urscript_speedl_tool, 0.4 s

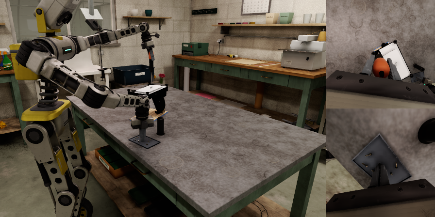R -108 561 1148, -1 100 0, 94 1 34, 2. L -76 199 1657, 24 97 8, 34 0 -94, 34. Base. Camera 1336, 0 32 95, 100 0 0

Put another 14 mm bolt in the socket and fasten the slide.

speedl(in_tool([0.000, 0.000, 0.000, 0.00, 0.00, 0.00]), a=5) # right
rq_move(255) # right
speedl(in_tool([-0.003, 0.001, 0.009, 0.00, 0.00, 0.00]), a=5) # left
rq_move(199) # left
set_base([0.000, 0.000, 0.000])
